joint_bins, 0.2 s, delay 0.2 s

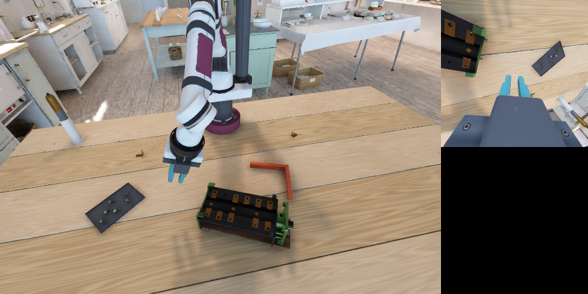R joints 14 43 81 -46 80 -19, 403 -191 133, -24 -31 -92, -8 -94 34, 15. Camera 762 -117 539, -74 10 -66, 17 98 -4

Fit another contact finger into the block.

155 110 156 159 95 152 44
